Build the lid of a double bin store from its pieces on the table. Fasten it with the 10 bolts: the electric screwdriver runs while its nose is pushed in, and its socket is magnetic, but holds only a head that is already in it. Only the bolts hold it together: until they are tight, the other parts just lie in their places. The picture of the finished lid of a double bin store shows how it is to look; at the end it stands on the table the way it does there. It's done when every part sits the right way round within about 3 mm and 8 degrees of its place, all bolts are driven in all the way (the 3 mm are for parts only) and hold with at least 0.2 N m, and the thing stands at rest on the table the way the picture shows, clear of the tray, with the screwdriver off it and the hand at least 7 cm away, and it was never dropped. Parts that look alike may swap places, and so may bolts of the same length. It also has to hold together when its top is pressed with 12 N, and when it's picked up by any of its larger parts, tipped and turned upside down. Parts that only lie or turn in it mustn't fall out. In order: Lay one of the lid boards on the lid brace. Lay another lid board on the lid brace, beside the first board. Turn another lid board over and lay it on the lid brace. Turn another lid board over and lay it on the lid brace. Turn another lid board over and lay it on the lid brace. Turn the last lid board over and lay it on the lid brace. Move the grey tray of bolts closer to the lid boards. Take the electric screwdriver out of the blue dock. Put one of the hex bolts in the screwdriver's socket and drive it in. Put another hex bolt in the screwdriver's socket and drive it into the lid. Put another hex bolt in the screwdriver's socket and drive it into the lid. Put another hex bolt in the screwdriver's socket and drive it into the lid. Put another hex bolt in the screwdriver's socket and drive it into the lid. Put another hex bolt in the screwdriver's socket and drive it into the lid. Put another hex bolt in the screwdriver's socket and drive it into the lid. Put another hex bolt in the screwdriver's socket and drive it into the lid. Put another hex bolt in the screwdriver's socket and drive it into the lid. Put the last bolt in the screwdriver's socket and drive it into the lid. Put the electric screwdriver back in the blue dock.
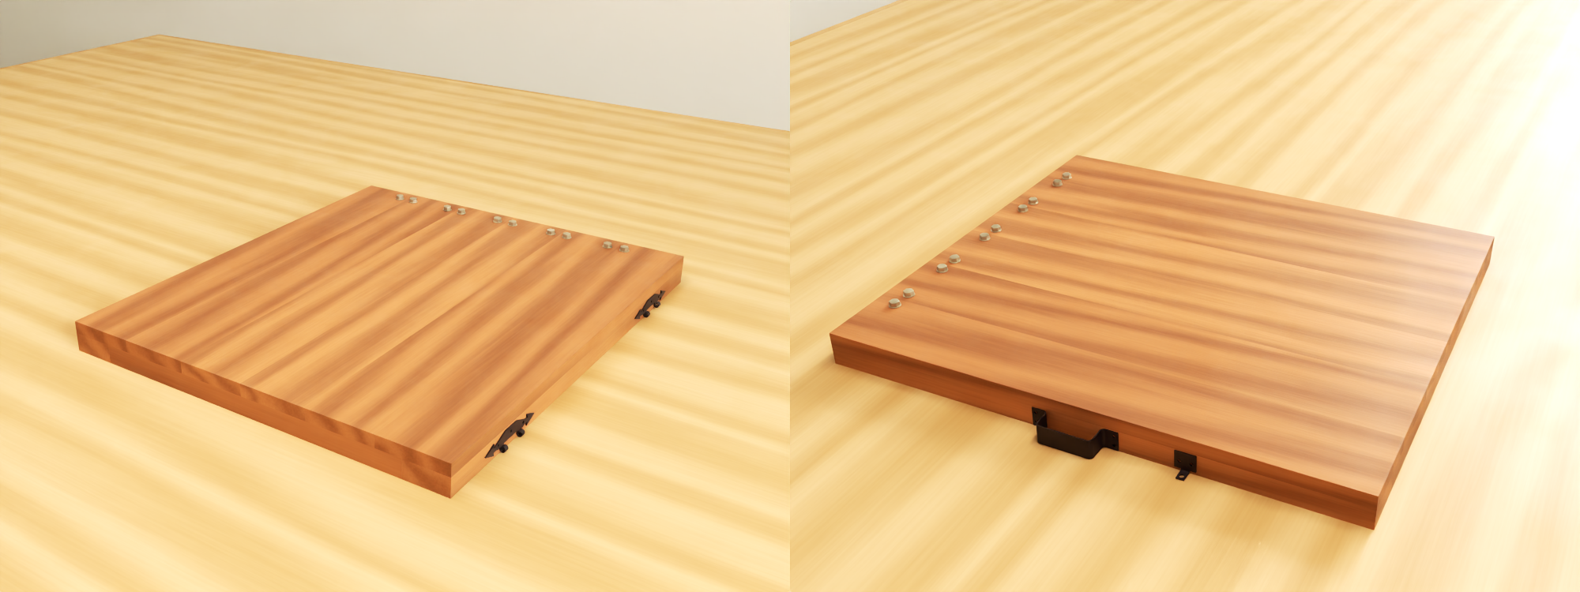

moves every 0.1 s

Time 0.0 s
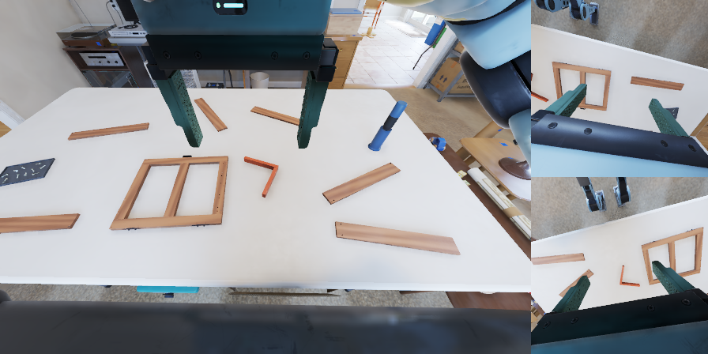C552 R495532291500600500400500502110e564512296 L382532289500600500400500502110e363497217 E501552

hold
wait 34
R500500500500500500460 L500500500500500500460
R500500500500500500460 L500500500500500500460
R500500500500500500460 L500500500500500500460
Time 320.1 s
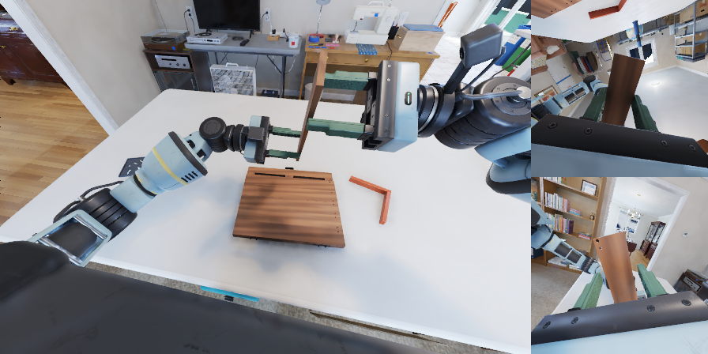C550 R517530315402500520517450585062e627545253 L523569336598499480517450585044e412584297 E511550

hold
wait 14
R502500500
R510500498e505499492
R521502495501500499500
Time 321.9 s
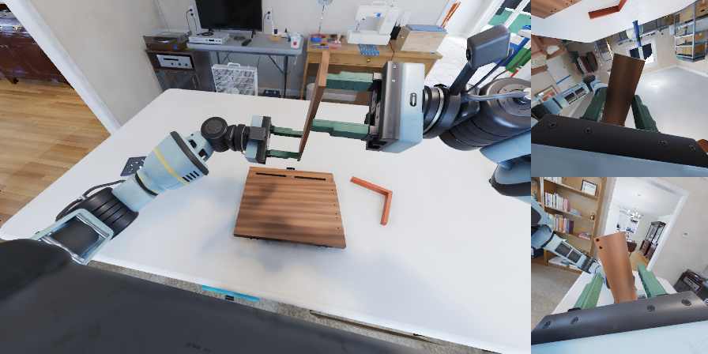C550 R519530315402501521518450585062e628545251 L523569336598499480517450585044e413584298 E511550

R532507492502501494500
R538512490503502488500 L499501501
R538517487505502481500 L492502504500500503500e492494503
R535521485506502476500e514475469 L486506509499500507500
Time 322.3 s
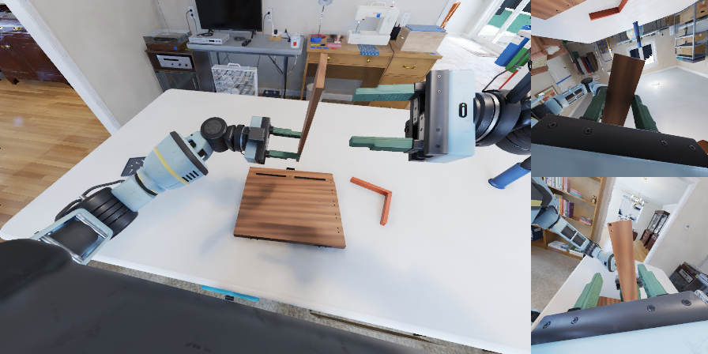C550 R534535310404516524510443582062e635541238 L522569337598501480518450585044e411583298 E511550

R533521486506501474500 L485512515497499515500
R531520487506501473500 L487517519496499522500
R530519488505500473500 L488519520496498525500
R529518488504499473500 L488519519496497526500e499463515
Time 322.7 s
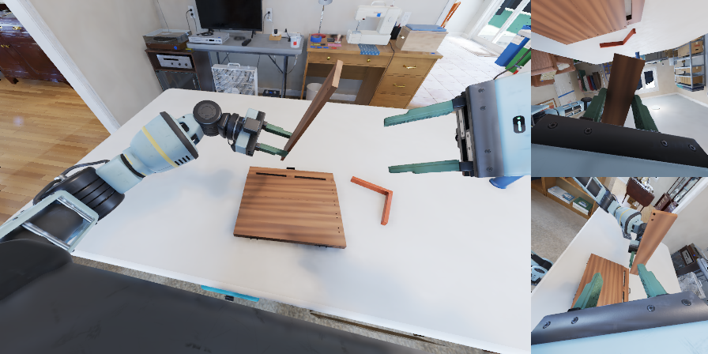C550 R548544304418550528487436576062e638532228 L516576344594528480530462588044e408572303 E511550

R528518488504498473500 L487518518496496527500
R528517488504497473500 L487517517497495527500
R530517489503496473500 L488517516497495526500
R531516490501496473500 L488516516498494526500
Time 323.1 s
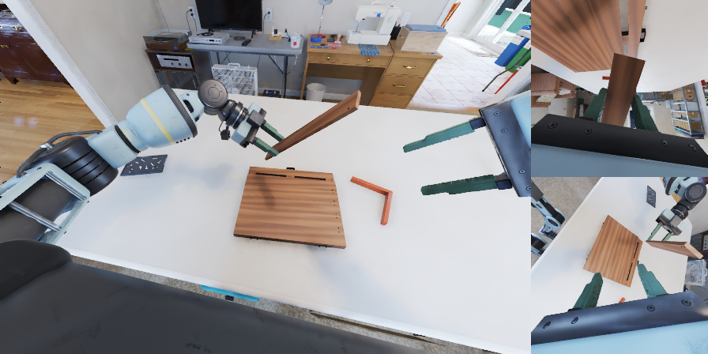C550 R562551299443577529459443571062e639528224 L510584352577562484535480591044e411558309 E511550

R531515489500496473500e499490499 L487515516499493526500
R532515488500495473500 L486514516499493526500
R533515487499494474500 L486514516500492526500
R534516486498494475500 L486515517501491525500e528478507
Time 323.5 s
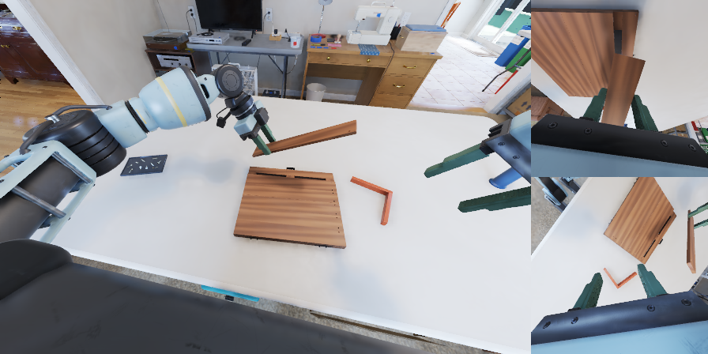C550 R576558293477594526435465567062e639525224 L504591360548587490529494595044e421547313 E511550

R534516485497494478500 L486516518501491525500
R531514486497495482500 L485517517502491525500
R523512489498497487500 L485523516503491524500
R514507494499498492500 L486526516504492521500
